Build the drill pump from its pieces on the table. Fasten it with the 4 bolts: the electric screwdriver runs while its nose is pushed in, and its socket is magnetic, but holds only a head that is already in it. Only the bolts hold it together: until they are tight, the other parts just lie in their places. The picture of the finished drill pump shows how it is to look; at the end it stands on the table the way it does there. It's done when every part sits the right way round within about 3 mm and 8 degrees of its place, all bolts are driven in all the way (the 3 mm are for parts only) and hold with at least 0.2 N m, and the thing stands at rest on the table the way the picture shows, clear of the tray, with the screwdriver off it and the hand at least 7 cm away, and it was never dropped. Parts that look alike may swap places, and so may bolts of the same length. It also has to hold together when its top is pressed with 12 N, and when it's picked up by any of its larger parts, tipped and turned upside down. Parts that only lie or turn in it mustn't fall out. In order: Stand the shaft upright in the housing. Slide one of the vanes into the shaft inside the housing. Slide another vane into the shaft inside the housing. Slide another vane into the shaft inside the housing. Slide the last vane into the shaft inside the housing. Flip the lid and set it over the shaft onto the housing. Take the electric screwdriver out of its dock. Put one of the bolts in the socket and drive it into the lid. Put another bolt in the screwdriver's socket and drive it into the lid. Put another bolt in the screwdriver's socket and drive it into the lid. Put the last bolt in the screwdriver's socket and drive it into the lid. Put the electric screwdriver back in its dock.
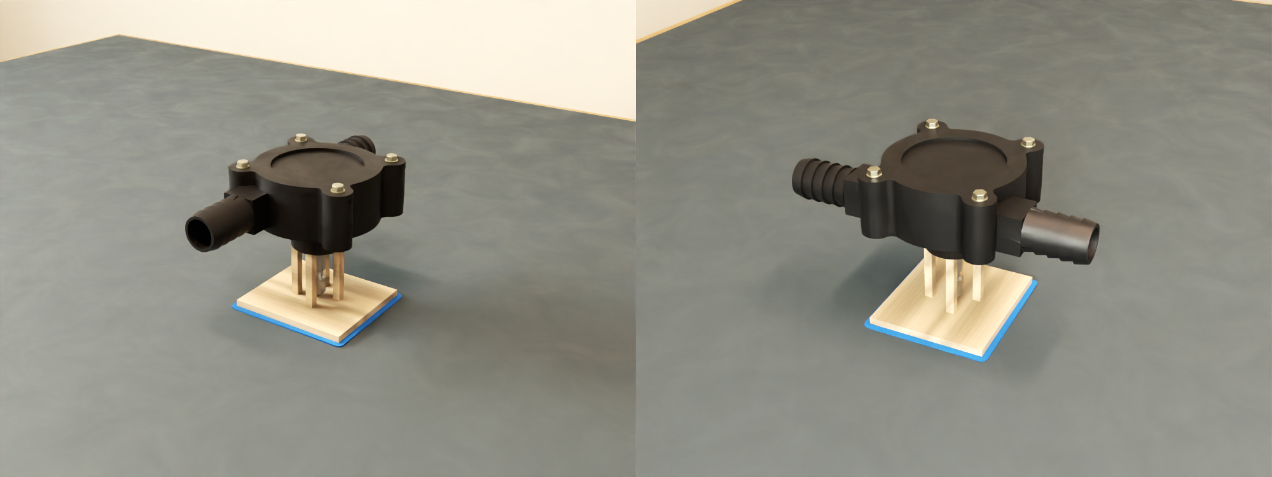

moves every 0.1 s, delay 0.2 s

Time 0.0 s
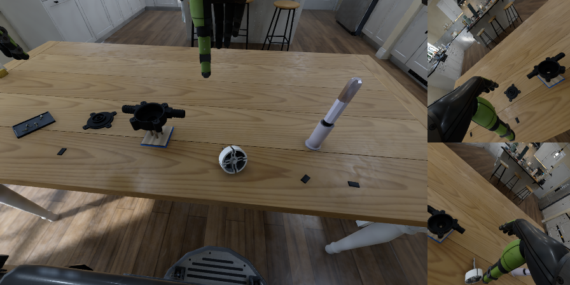C550 R498535333500600500510500600096t515488623i521606624m504606625r487607622l472604602e569508295 L398539328500600500490500400096t515512623i521394624m504394625r487393622l472396602e369537251 E506550

R501499499 L501499499
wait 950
R501498500 L501497500
R501493500e499494500 L501492500
R501486499e499487500 L501486500
R501480499e499480500 L501480499
R501477499e499476501 L501476499
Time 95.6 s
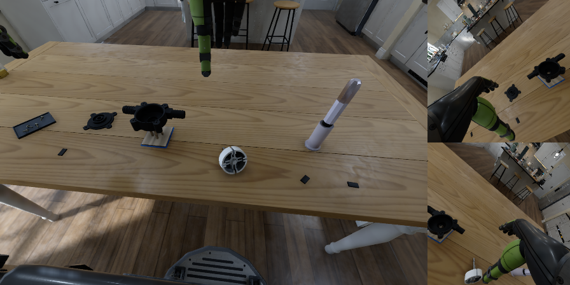C550 R498534333500600500510500600096t515488623i521606624m504606625r487607622l472604602e569508295 L398538328500600500490500400096t515512623i521394624m504394625r487393622l472396602e370536251 E506550

R501473500e499472501 L501472500e499474500
R501469500e499469501 L501469500e499471501
R501466499e500465502 L501465499e499468501
R501465499e501463504 L501465499e498467500
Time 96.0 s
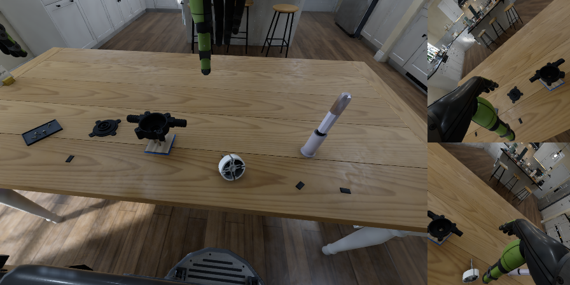C550 R498532333500600500510500600096t515488623i521606624m504606625r487607622l472604602e569506294 L398536328500600500490500400096t515512623i521394624m504394625r487393622l472396602e370534251 E506550

R501464499e501461506 L502465499e497466500
R501467499e502461509 L501466499e495467501
R501469499e504461511 L501469499e494470501
R501472499e504463513 L501472499e493472501
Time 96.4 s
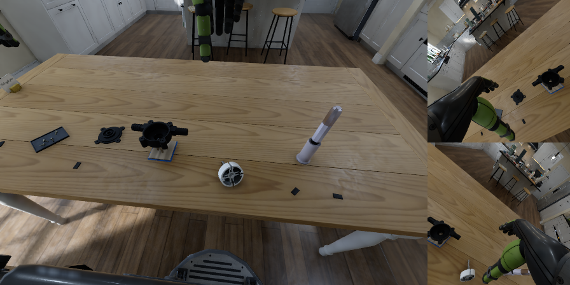C550 R498528333500600500510500600096t515488623i521606624m504606625r487607622l472604602e568503292 L398532328500600500490500400096t515512623i521394624m504394625r487393622l472396602e371530251 E506550

R501477499e505467515 L501477499e492477501
R501483500e505472515 L501482499e492482501
R501489500e505478515 L501489500e492488501
Re504485513 L501494500e493495501
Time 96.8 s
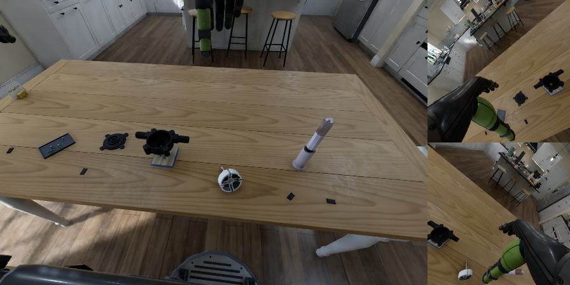C550 R498528333500600500510500600096t515488623i521606624m504606625r487607622l472604602e568503292 L398532328500600500490500400096t515512623i521394624m504394625r487393622l472396602e371530251 E506550

Re503491510
hold
hold
hold
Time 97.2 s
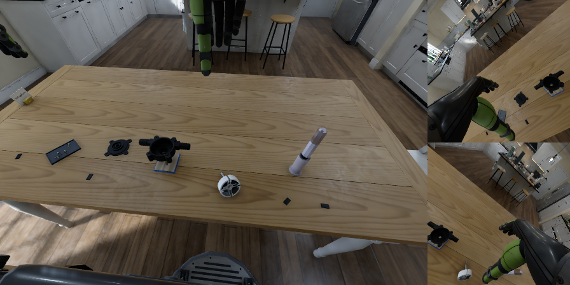C550 R498535333500600500510500600096t515488623i521606624m504606625r487607622l472604602e569508295 L398539328500600500490500400096t515512623i521394624m504394625r487393622l472396602e369537251 E506550

hold
hold
hold
hold
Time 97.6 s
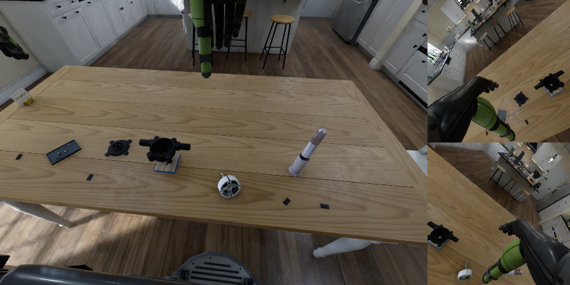C550 R498535333500600500510500600096t515488623i521606624m504606625r487607622l472604602e569508295 L398539328500600500490500400096t515512623i521394624m504394625r487393622l472396602e369537251 E506550

hold
hold
hold
hold
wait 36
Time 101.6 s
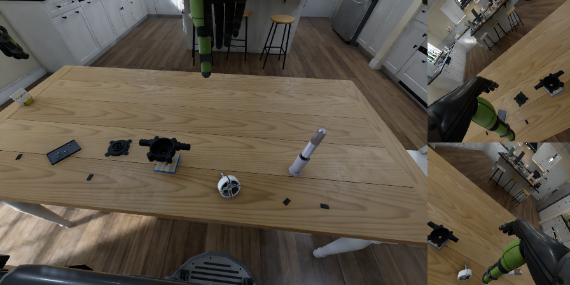C550 R498535333500600500510500600096t515488623i521606624m504606625r487607622l472604602e569508295 L398539328500600500490500400096t515512623i521394624m504394625r487393622l472396602e370537251 E506550

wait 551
Rm500499500
Ri498500500m500485500r500492501l500499501
Ri496500500m500453485r500462496l502480507
Ri495500500m501445465r502437471l505448498
Rm502459453r502447450l507438471
Ri498500500m502483464r502474452l505459452
Rm501495483r501496473l502486462
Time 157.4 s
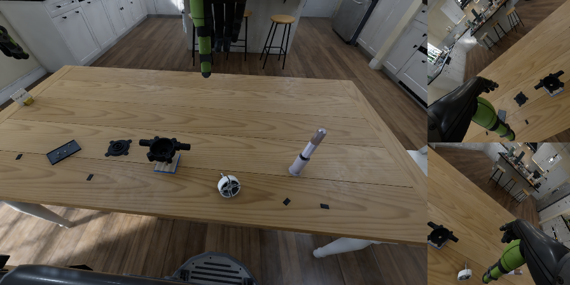C550 R498535333500600500510500600076t515488623i517605624m505553601r488553606l475565607e569508295 L398539328500600500490500400096t515512623i521394624m504394625r487393622l472396602e370537251 E506550

Rl500500483
hold
Rm500500499r500500499l500501498
Rr500500499l501501499
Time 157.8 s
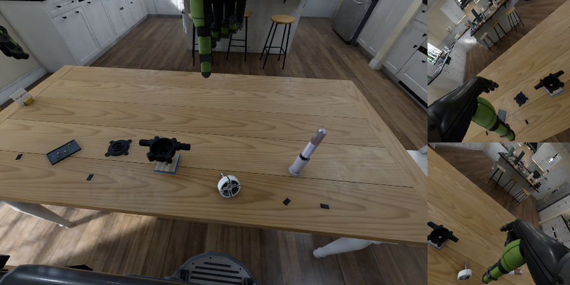C550 R498535333500600500510500600072t515488623i515605624m506544575r490540567l478538561e569508295 L398539328500600500490500400096t515512623i521394624m504394625r487393622l472396602e370537251 E506550

Rl501501499
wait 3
Rt500502501i500498501
R500497497t500506502i500494502l500500499
R499494496499502501500t500519504i500482504m500500497r500500497l500500498e496493496
R492499488497505502500t500502500i500499500m500500499r500500499l500499500e490486492 L501499498
R482508479494509503500m500500501r500500501e483482489
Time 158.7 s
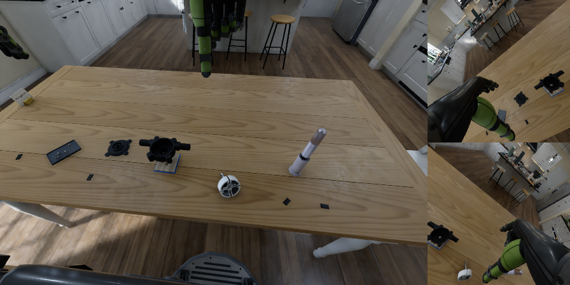C550 R498534332500600500510500599066t515492624i516601625m506544574r490540566l479539560e569506294 L398539328500600500490500400096t515512623i521394624m504394625r487393622l472396602e369537251 E506550

R476519473494512504500t500491498l500500501e478481487
R477529472494513504500r500500501e477487492
R483537474494515503500
R489542478495516502500
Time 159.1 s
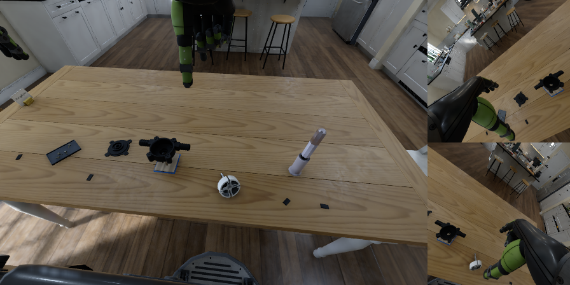C550 R489540324495600493524508597066t515492624i515601625m506544574r490540566l479539560e561499290 L398539328500600500490500400096t515512623i521394624m504394625r487393622l472396602e369537251 E506550

R496546483496517500500
R503547487497517499500
R507546489499518499500
R510542491501518499500e490515511
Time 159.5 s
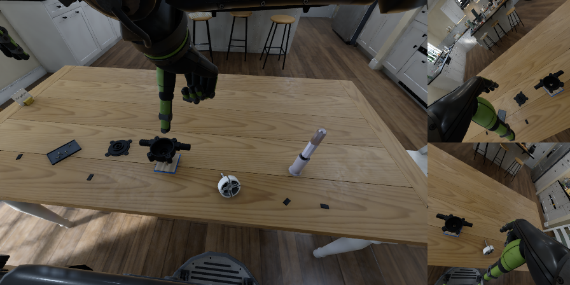C550 R485559315491599488547515587067t515491624i515602625m506544574r490540566l479539560e554504293 L399539328500600500490500400096t515512623i521394624m504394625r487393622l472396602e370537251 E506550

R515541492502518498500e494524516
R519542493503517498500e497530518
R521541495505517498500e499533518
R523541497506517497500e500539519
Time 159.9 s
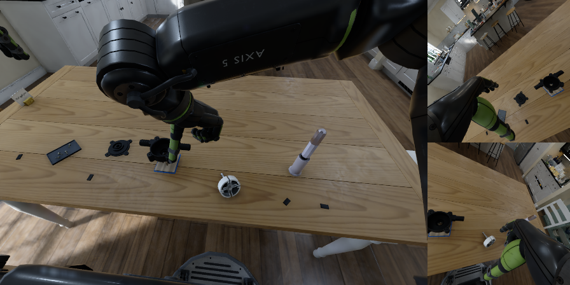C550 R490579312490599492569513572067t515491624i515602625m506544574r490540566l479539560e552513300 L399539328500600500490500400096t515512623i521394624m504394625r487393622l472396602e370537251 E506550

R525540498507516498500e504542518
R529541499509515499500e509545516
R530539499510514500500
R530539499511514501500
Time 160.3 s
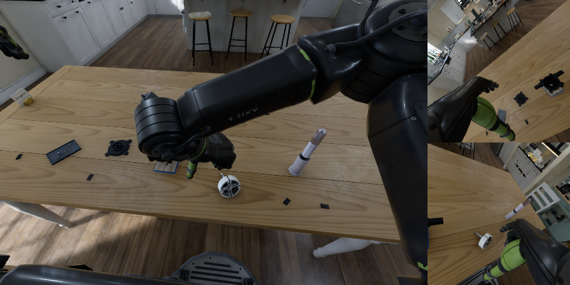C550 R500597311492600504584505553067t515491624i515602625m506544574r490540566l479539560e555531307 L399539328500600500490500400096t515512623i521394624m504394625r487393622l472396602e370537251 E506550

R527538498511512502500e502512502
R523535499511509503500
R517528500509506503500
R510522500506504503500
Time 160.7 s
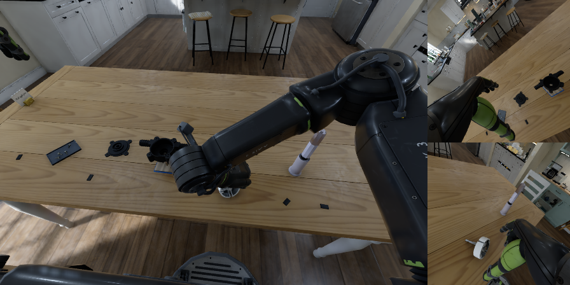C550 R512614312492597521593500537067t515491624i515602625m506544574r490540566l479539560e557538309 L398539328500600500490500400096t515512623i521394624m504394625r487393622l472396602e369537251 E506550

R505513500
R502505499501501500500
hold
hold
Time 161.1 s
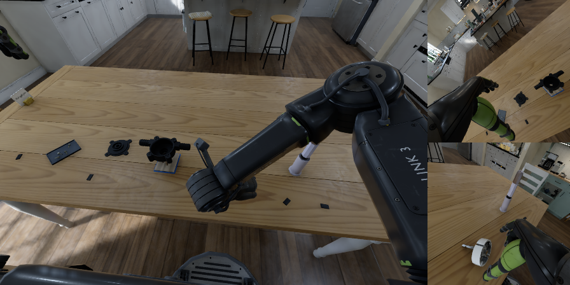C550 R516623313490595529595500532067t515491624i515602625m506544574r490540566l479539560e558543310 L398539328500600500490500400096t515512623i521394624m504394625r487393622l472396602e369537251 E506550

hold
hold
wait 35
R500502500
R500511503501500501500
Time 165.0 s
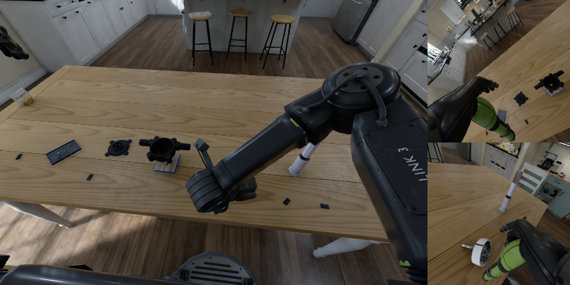C550 R516623312490595529595500532067t515491624i515602625m506544574r490540566l479539560e558543310 L398539328500600500490500400096t515512623i521394624m504394625r487393622l472396602e369537251 E506550

R500518505e499518502
R499521506
R500521506e500523501
R499519504
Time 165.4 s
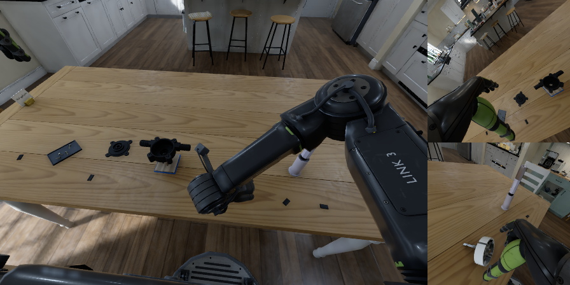C550 R515632315490595530595500532067t515491624i515602625m506544574r490540566l479539560e557551310 L398541328500600500490500400096t515512623i521394624m504394625r487393622l472396602e369539251 E506550

R499513503
R499510504e499511500
R500509502
hold
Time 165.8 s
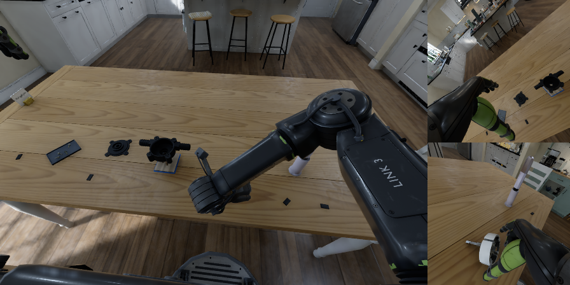C550 R514636317490595530595500532067t515491624i515602625m506544574r490540566l479539560e557555310 L398538328500600500491500400096t515512623i521394624m504394625r487393622l472396602e370536251 E506550

R501499500
Rt500504501i500497501
Rt500506500i500493500
Rt500505500
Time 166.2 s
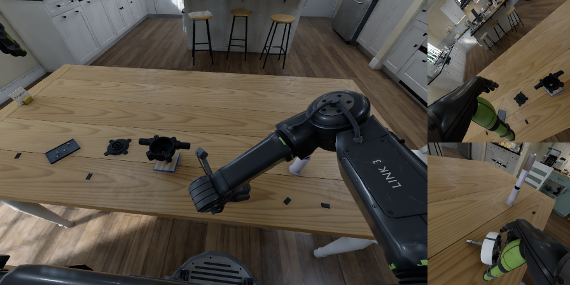C550 R514636317490595530595500532066t515492624i515601625m506544574r490540566l479539560e557555310 L398537328500600500490500400096t515512623i521394624m504394625r487393622l472396602e370535251 E506550

Rt500503500
Rt500502500i500497500
Rt500502500i499500500
Rt500503500i500494501
Rt500511500i500493500
Rt500511500i500494500
